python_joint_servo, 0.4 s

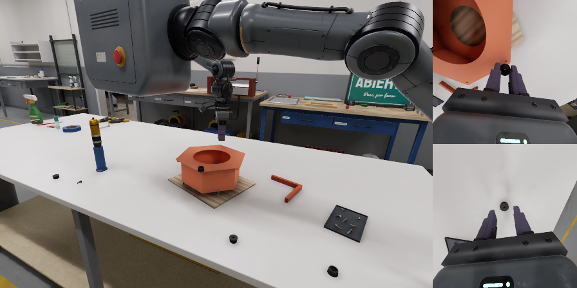R joints 51 87 -104 51 -43 29 -45, 185 -809 820, 0 0 -100, -93 -37 0, 38. L joints 94 -1 -111 101 -69 0 143, 354 -57 920, 0 -1 -100, 75 67 0, 21. Torso joints 456. Base. Camera -417 -607 1221, 75 56 -33, 60 -80 2
right.servo_j([0.887, 1.518, -1.812, 0.887, -0.759, 0.502, -0.793])
right.gripper.move(0.038)
left.servo_j([1.636, -0.021, -1.934, 1.765, -1.198, -0.005, 2.504])
left.gripper.move(0.021)
torso.move(0.456)
base.move(0.000, 0.000, 0.000)

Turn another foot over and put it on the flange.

right.servo_j([0.899, 1.452, -1.948, 0.835, -0.631, 0.555, -0.699])
left.servo_j([1.613, -0.024, -1.982, 1.754, -1.155, -0.031, 2.494])
left.gripper.move(0.011)
torso.move(0.455)
